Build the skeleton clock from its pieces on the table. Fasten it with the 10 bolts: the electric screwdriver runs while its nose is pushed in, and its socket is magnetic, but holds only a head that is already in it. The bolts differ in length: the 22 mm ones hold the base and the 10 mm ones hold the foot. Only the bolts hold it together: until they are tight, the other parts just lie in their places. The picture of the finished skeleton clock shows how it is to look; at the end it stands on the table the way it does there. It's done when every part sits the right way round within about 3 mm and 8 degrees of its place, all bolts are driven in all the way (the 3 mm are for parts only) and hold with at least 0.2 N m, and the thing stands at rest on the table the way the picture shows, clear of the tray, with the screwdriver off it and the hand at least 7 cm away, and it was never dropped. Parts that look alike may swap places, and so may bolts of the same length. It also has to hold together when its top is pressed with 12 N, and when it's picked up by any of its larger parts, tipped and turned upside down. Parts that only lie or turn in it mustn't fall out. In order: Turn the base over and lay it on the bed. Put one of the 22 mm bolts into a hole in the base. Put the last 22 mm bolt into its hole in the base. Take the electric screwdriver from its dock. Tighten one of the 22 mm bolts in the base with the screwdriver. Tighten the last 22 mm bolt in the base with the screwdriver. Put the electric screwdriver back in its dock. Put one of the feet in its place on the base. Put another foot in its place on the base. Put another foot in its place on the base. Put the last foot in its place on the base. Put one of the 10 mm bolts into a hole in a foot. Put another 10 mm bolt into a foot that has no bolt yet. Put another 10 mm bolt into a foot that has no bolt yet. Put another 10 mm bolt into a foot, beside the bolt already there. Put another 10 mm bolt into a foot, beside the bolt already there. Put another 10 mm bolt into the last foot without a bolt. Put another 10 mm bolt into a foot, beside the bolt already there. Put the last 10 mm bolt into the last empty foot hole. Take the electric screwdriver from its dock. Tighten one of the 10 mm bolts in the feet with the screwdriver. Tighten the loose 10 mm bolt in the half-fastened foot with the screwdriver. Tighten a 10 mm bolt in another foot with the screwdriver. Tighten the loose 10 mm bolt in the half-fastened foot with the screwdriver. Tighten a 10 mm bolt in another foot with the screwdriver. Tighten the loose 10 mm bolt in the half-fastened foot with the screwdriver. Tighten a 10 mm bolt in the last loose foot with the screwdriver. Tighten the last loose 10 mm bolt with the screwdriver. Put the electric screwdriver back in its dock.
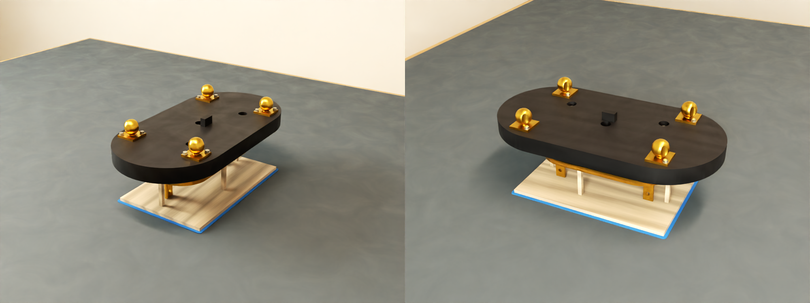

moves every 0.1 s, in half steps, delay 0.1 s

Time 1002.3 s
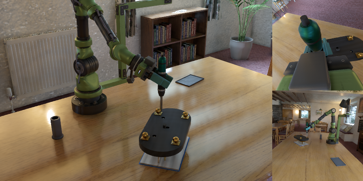C524 R530621531584546471467501405035e443548595

R500492500
R502492500
R502490500
R500490500
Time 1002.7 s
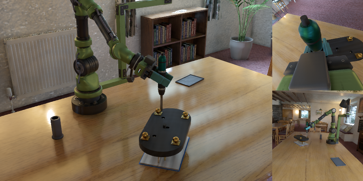C524 R531619531584545471468500405035e442548596

hold
R500498500
hold
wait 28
R502500498
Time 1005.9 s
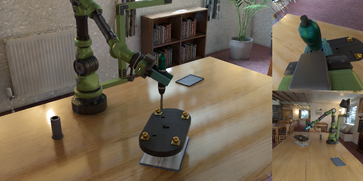C524 R531618531584545471468500405035e441548596

R503500495
R505500493
R505502493
R503504493500502498500
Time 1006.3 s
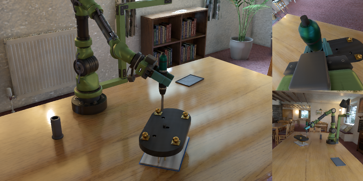C524 R531619530584545471468500405035e442548595

R501506496
R500506500500500500500
R500504502
R498502502
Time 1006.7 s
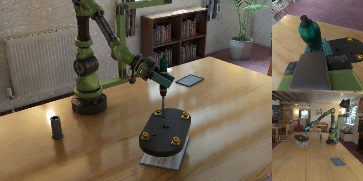C524 R532620529585545471467500406035e444548594

R499500504
R498498502
R498496500
R498492502
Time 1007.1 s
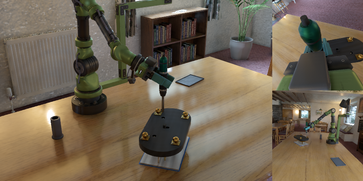C524 R532620530585545471467500406035e444548594

R497490507
R498492509
R497496507
R499498504
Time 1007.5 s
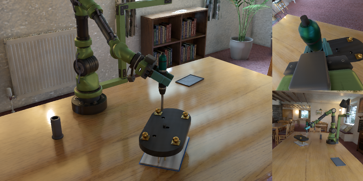C524 R531619531585545471467500406035e442548596

hold
hold
R500498500
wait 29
R496498503498500498500
R495498505496500499500
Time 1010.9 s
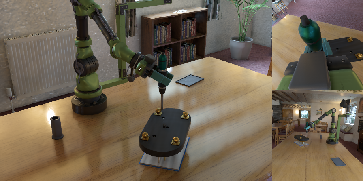C524 R531618531585545471467500406035e441548596

R495500507493500497500
R493500507493500497500
R491500508493500497500
R493500507493500497500
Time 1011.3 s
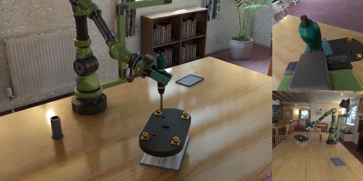C524 R530618533585542469467497406035e440548597

R493500507493500497500
R495500507495500497500
R497502507496500499500
R499504504
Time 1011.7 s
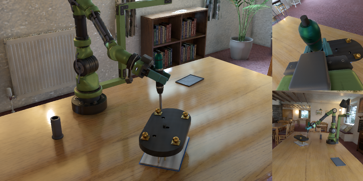C524 R528619534587538467467494406035e439548598

R498504500
R503506495505500503500
R510506488511500506500
R511506486514500508500
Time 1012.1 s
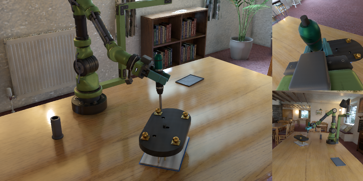C524 R529619534586538467467493406035e439548598

R512506488513500506500
R508504490509500502500
R503502495
R500504498502500500500
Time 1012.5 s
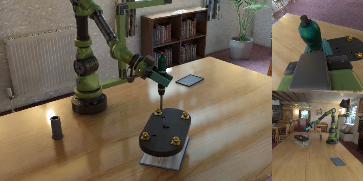C524 R531620531584545470467499406035e442548596

hold
R502506500
hold
R502506500
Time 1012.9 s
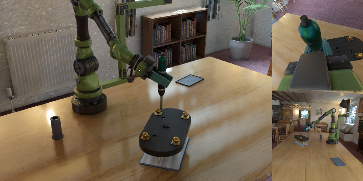C524 R530620531584546471467500406035e442548596

R500506500
R500508500
R500510498
hold
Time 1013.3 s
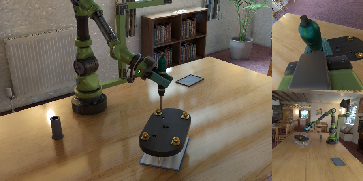C524 R530621531584546471467500406035e442548595

hold
R502508500
hold
hold
hold
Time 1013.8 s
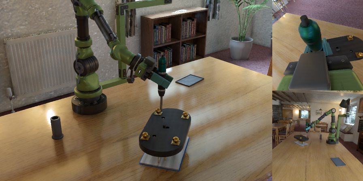C524 R531621531584546471467501406035e443548595

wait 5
R502506500
R500502500
R500496500
R500490500
R498490500
R498490500
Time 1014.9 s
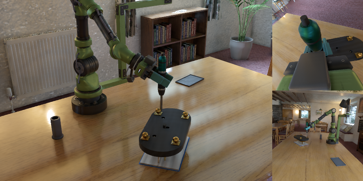C524 R530620531584546471467500406035e442548596

R498492502
hold
R500498500
hold
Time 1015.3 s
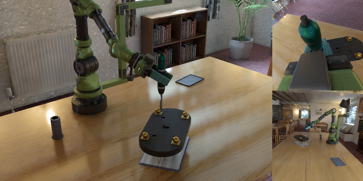C524 R530618531584545471467500406035e441548596

hold
R500500500500500498500
hold
hold
hold
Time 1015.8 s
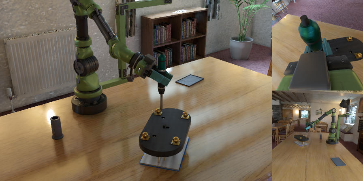C524 R530619531585545471467500406035e441548596

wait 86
R500498500
R502498498
R503498493
R504502491
R505504493
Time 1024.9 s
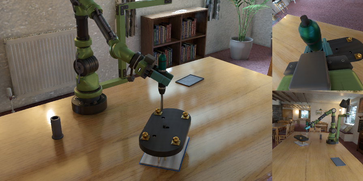C524 R531618530585545471467500406035e442548596

R503506495
R502506498
R500504500
R498502502
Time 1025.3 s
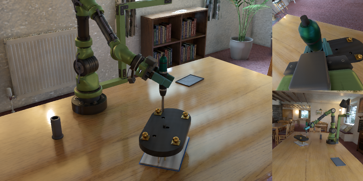C524 R532620529585545471467500406035e444548594

R499502504
hold
R500496502
R500494502
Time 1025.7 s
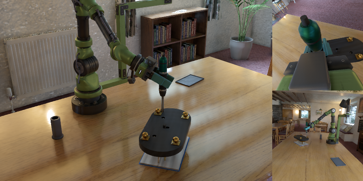C524 R531620530585545471467501406035e444548594

R499492504
R497492507
R498494509
R499496506
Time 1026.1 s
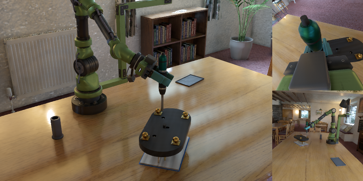C524 R531619531585545471467500406035e442548596

hold
hold
R498498500
hold
hold
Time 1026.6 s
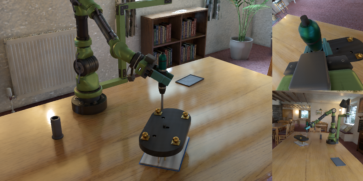C524 R531618531585545471467500406035e441548596

hold
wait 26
R498500502498500500500
R497500505496500499500
R495500507493500497500
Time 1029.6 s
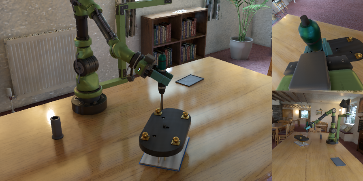C524 R531618532585544470467499406035e441548596

R493502507493500497500
R493502507493500497500
R493500507493500497500
R493500505495500497500
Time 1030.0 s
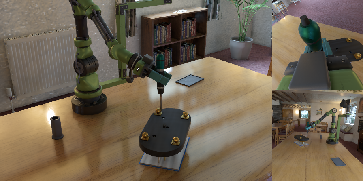C524 R529619533586541468467495406035e440548597

R494502503495500497500
R496504501
R500506498500500502500
R505506495505498505500
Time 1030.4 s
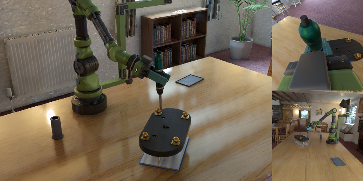C524 R528619534587538467467494406035e440548598

R508506490509498506500
R512506488511500506500
R510506488509500504500
R505504493504500501500
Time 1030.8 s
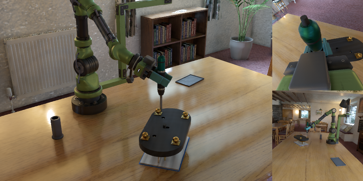C524 R530620532585545471468499405035e441548596

R502504498502500500500
R500504500
R500504500
hold
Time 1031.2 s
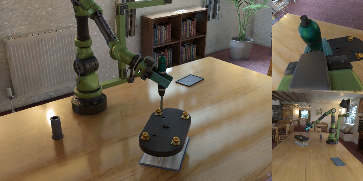C524 R531620531585545471468500405035e442548595

R500506500
hold
R500506500
R500508500
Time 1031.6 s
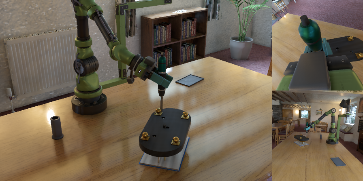C524 R531621531585545471468500405035e443548595

R500508500
R500508500
hold
hold
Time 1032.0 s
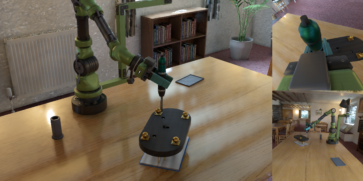C524 R531621531585545471468500405035e443548595

R500506502
hold
hold
hold
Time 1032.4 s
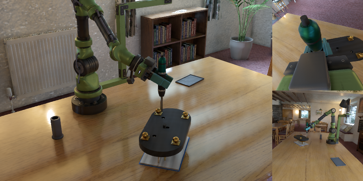C524 R531621531585545471468500405035e443548595

hold
hold
hold
hold
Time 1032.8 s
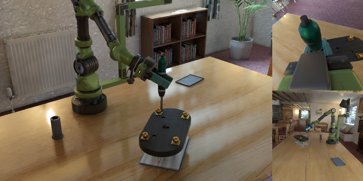C524 R531621531585545471468500405035e443548595

hold
hold
hold
hold
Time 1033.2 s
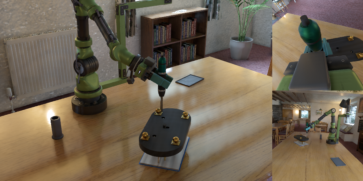C524 R531621531585545471468500405035e443548595

hold
R500506500
hold
hold
